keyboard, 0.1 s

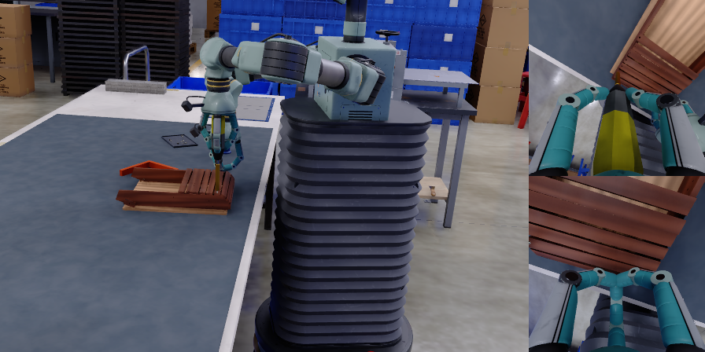R -92 577 1686, 0 99 -10, 26 10 96, 0, tips 0 -6 132, 5 3 132, -6 3 131. L -100 460 1545, 2 100 -2, -87 3 50, 27, tips 0 22 146, 19 -10 146, -19 -10 146. Base. Camera 652, 2 33 94, 100 -5 0

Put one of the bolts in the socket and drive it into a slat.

L> x15
